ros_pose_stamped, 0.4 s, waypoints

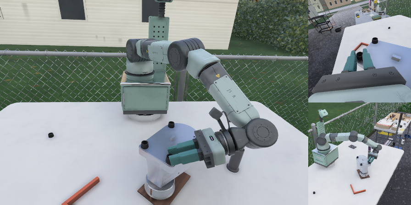R 579 52 214, -3 -95 -31, -100 3 -1, 22. Camera 923 -43 551, -89 10 -45, 9 100 4
pose: {position: {x: 0.5785, y: 0.0521, z: 0.2136}, orientation: {x: 0.561, y: -0.584, z: 0.411, w: 0.419}}
gripper: {position: 0.0218}

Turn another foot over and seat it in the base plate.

pose: {position: {x: 0.5785, y: 0.0517, z: 0.2108}, orientation: {x: 0.561, y: -0.584, z: 0.410, w: 0.419}}
gripper: {position: 0.0003}
